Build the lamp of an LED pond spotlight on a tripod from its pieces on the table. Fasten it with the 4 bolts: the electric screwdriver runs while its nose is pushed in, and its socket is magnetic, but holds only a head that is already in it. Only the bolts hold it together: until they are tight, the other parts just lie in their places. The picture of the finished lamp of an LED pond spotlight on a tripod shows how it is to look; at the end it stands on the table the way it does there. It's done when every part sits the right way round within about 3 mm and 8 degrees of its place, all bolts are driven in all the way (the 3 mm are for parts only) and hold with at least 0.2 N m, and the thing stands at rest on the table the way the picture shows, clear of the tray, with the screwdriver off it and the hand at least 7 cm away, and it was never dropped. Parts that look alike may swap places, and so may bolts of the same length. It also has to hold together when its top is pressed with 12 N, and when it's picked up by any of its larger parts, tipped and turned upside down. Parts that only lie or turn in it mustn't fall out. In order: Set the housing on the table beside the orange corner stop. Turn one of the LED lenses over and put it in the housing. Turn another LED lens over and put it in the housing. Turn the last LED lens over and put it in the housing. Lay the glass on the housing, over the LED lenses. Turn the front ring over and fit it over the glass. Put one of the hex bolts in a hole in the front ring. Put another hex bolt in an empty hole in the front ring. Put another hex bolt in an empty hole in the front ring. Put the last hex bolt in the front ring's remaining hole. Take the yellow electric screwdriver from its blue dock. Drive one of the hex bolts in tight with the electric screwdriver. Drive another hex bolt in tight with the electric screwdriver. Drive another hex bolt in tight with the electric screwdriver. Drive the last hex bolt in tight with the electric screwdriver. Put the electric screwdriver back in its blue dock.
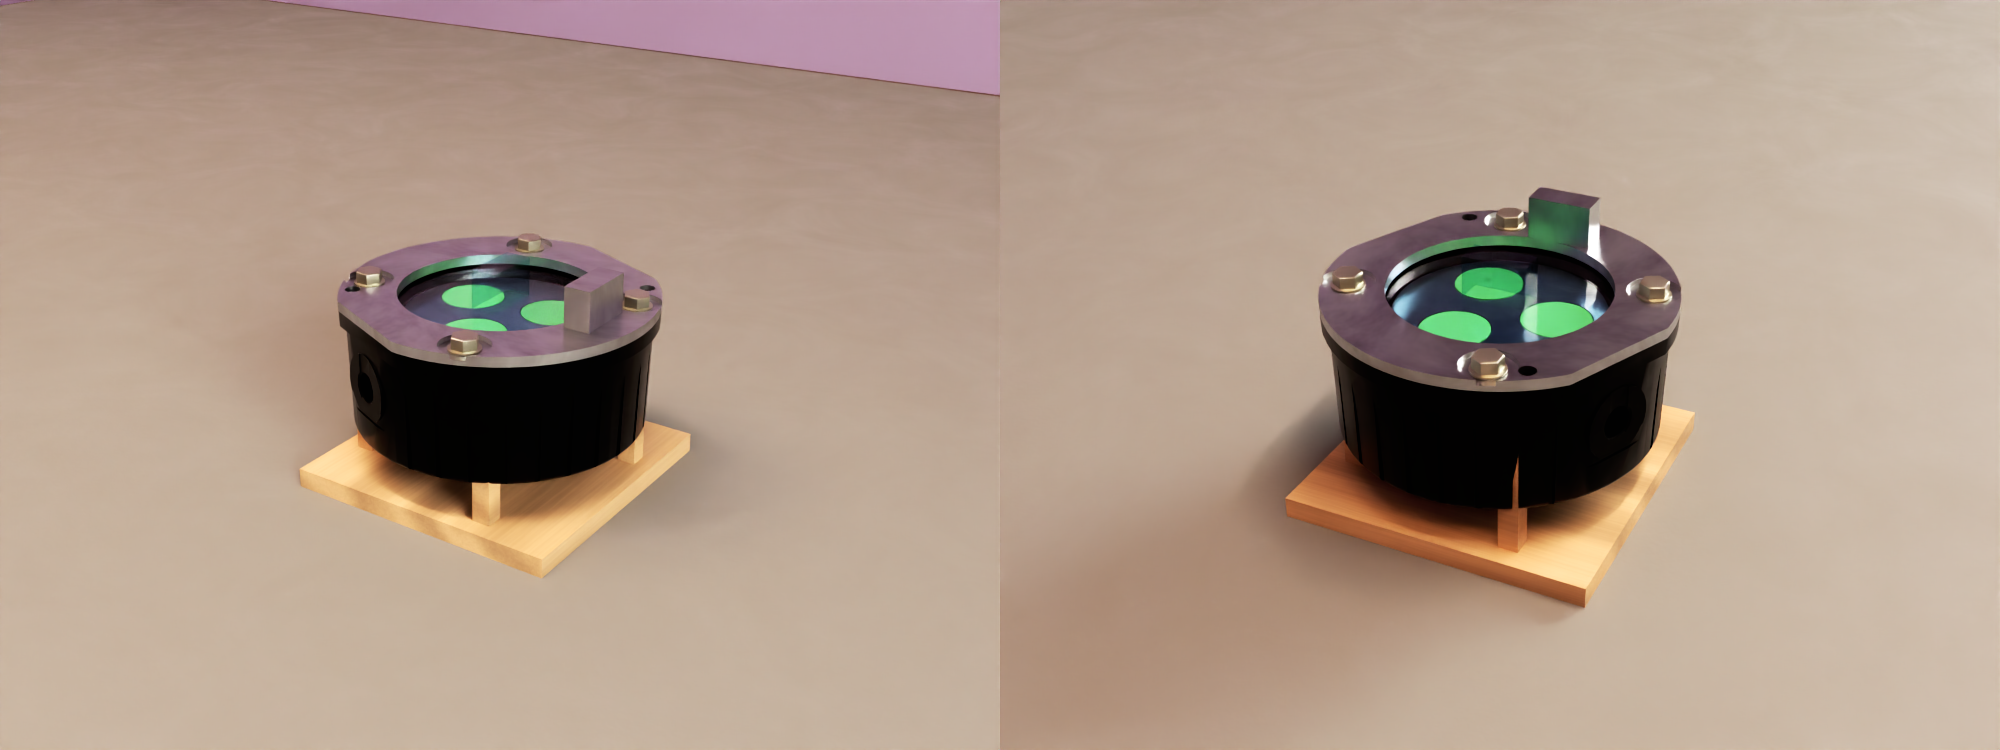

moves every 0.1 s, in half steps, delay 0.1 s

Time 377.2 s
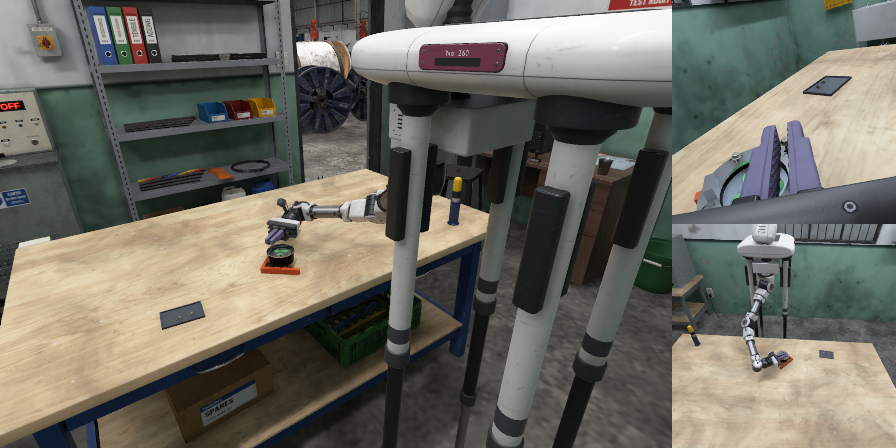C525 R438644534463507407407499537009e531617538

R496512490
R498508496
R500504500
hold
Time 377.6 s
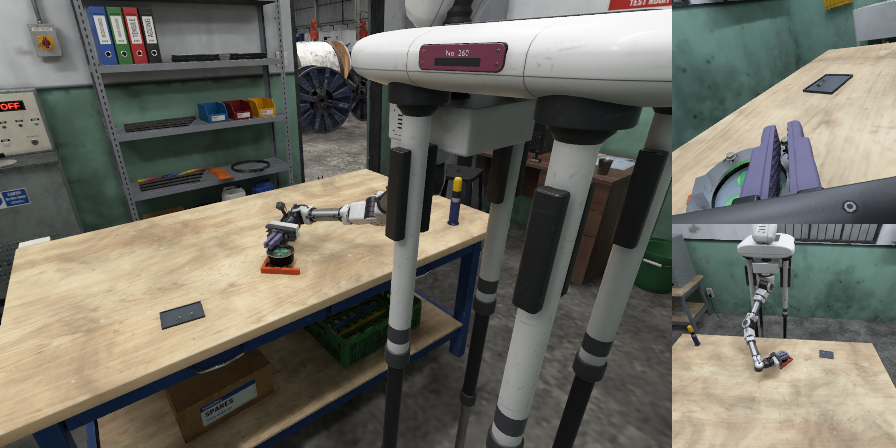C525 R438646533463507407407499537009e531618537

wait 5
R500502500
R500506500
R500506500
R500506500
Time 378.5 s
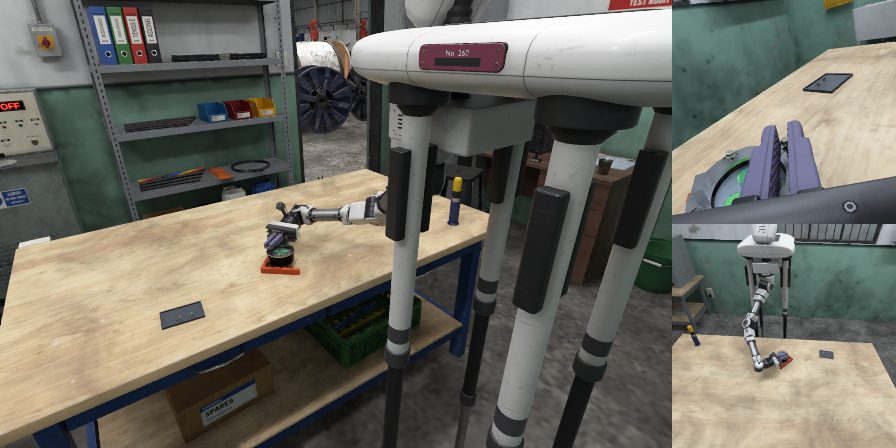C525 R438647533463507407407499537009e530618537

R500506498
R500508498
R500506500
R500506500
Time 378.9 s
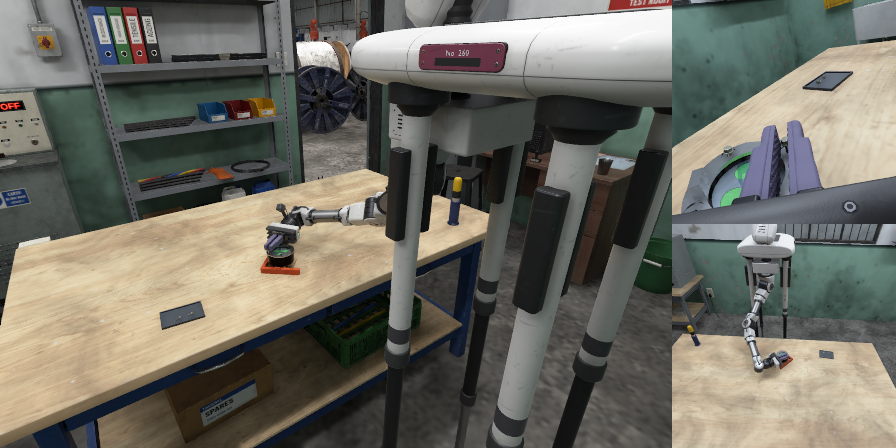C525 R438648533463507407407499537009e530618537

R500506500
R500506500
R500506500500500498500
hold
